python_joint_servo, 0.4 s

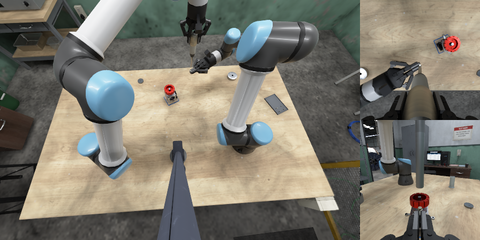R joints -6 28 98 49 34 11, 503 -129 186, -46 88 -13, 89 46 -1, 2. L joints 39 27 48 75 90 39, 494 -108 407, 0 0 -100, 0 100 0, 37. Camera -103 -4 839, 38 -2 -92, -6 -100 0
right.servo_j([-0.100, 0.485, 1.702, 0.850, 0.597, 0.196])
right.gripper.move(0.002)
left.servo_j([0.687, 0.468, 0.832, 1.303, 1.574, 0.685])
left.gripper.move(0.037)

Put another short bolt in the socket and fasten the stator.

right.gripper.move(0.000)
left.servo_j([0.687, 0.451, 0.922, 1.377, 1.574, 0.685])
left.gripper.move(0.028)
